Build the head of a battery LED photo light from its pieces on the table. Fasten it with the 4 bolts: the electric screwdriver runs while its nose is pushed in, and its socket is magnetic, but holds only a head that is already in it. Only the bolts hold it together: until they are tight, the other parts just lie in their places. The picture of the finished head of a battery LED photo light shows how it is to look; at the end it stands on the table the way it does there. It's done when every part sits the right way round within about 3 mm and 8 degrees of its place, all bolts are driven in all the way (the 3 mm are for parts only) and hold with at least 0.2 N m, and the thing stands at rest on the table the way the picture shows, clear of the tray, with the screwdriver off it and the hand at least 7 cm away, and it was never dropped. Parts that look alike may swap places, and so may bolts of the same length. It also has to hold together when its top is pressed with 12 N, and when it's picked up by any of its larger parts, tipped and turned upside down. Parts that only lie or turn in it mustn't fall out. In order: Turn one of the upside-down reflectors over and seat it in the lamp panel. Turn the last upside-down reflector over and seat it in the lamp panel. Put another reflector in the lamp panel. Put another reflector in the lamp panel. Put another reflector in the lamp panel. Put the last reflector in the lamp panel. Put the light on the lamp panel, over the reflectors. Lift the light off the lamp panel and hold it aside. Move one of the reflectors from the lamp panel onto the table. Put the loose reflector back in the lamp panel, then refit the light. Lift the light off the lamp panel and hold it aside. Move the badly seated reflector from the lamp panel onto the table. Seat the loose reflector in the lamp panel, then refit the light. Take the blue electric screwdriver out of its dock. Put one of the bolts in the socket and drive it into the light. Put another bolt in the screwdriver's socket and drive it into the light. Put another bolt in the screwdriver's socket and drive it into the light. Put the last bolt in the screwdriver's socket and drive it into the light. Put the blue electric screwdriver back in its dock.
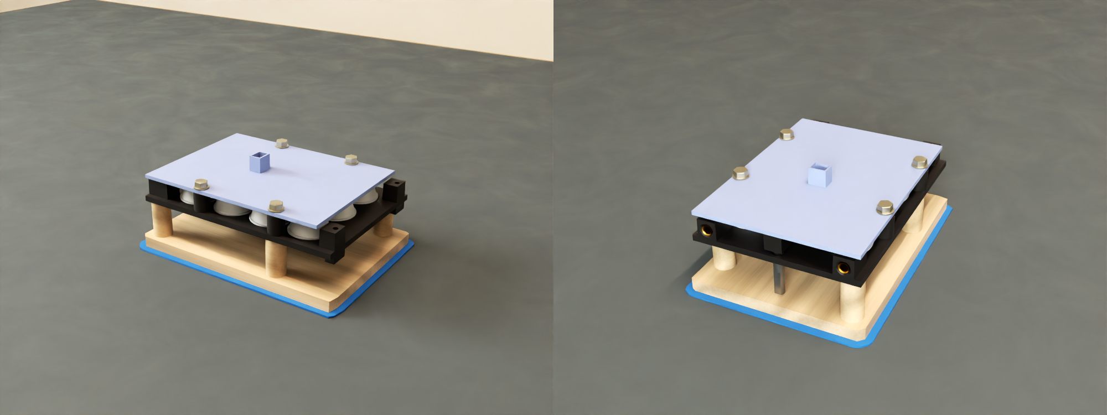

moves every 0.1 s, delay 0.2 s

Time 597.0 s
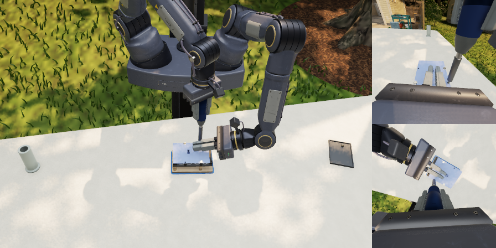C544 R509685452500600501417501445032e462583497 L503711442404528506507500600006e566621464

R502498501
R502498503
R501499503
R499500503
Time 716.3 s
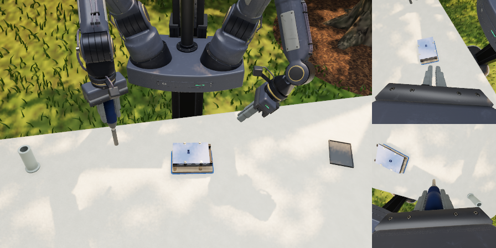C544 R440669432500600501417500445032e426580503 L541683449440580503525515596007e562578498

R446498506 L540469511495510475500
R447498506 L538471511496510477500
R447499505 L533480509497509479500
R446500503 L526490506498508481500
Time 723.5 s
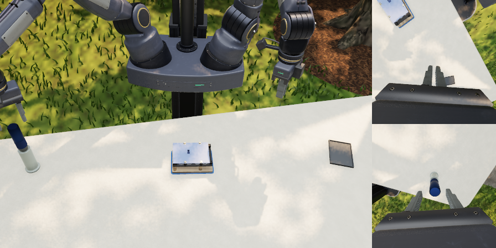C544 R367676435500600501417500445060e402594501 L570668456501600500555500583007e562568523

R500497501
hold
hold
hold
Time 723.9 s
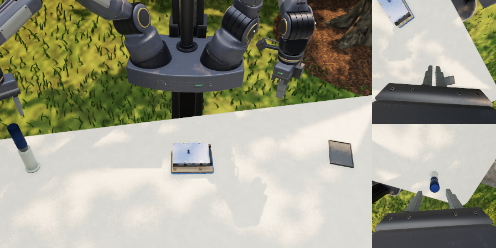C544 R367672435500600501417500445060e403594501 L570668456501600500555500584007e562568523

hold
hold
hold
hold
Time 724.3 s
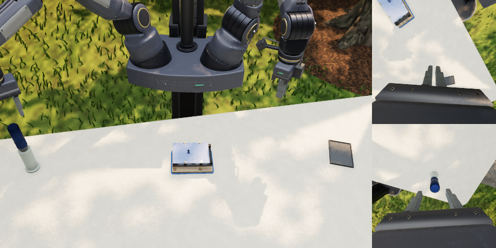C544 R367672435500600501417500445060e403594501 L570668456501600500555500583007e562568523

hold
hold
hold
hold
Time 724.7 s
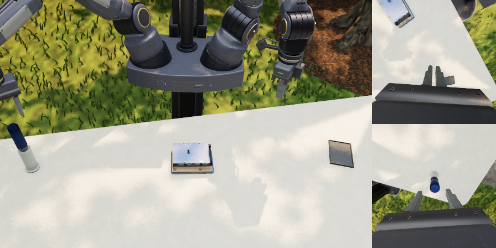C544 R367672435500600501417500445060e403594501 L570668456501600500555500583007e562568523

done
